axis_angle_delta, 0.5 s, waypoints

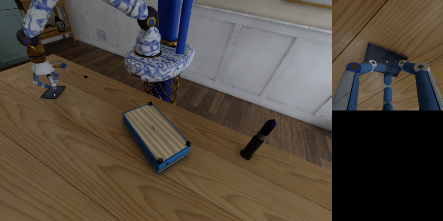R 475 -329 41, 0 0 -100, 94 34 0, 12, tips 0 -14 133, 12 7 133, -12 7 132. Base. Camera 816 497 577, -67 -30 -68, -48 87 9

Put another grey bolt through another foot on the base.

position: 0.0 -0.2 -4.2; rotation: 0.04 0.05 1.00 1.0; gripper: 1.2; thumb: 0.0 0.0 0.0; index: -0.1 0.0 -0.1; middle: 0.0 0.0 0.0
base: 0.0 0.0 0.0
